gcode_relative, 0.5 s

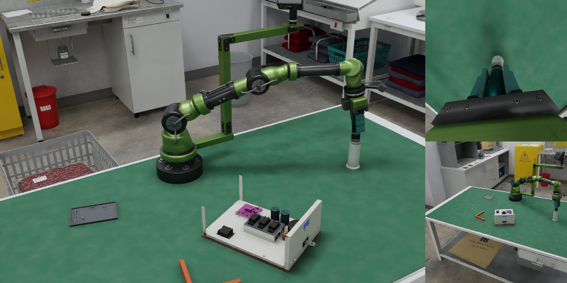R 299 557 162, 7 17 -98, 93 -37 0, 32. Camera 1417 -569 905, -79 40 -46, 47 88 -4

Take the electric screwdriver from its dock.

G91 G1 X-1.4 Y-3.0 Z15.7 A1.3 B-0.5 C0.0 S0.4
